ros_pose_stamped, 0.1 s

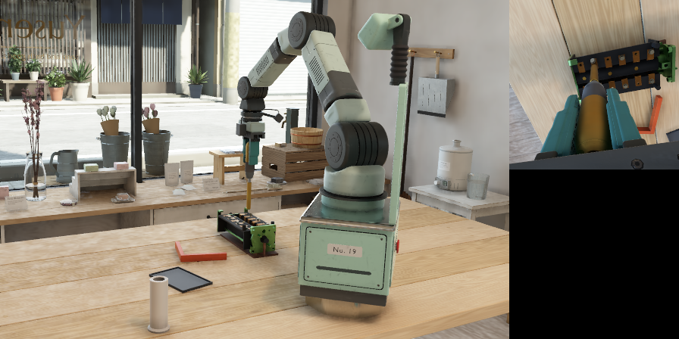R 362 -422 253, 0 0 -100, -65 76 0, 30. Camera -154 1513 623, 25 -95 -20, -97 -26 3
pose: {position: {x: 0.3621, y: -0.4219, z: 0.2529}, orientation: {x: 0.348, y: -0.938, z: -0.001, w: 0.000}}
gripper: {position: 0.0299}

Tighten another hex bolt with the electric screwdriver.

pose: {position: {x: 0.3565, y: -0.4283, z: 0.2468}, orientation: {x: 0.339, y: -0.941, z: -0.001, w: 0.000}}
gripper: {position: 0.0199}
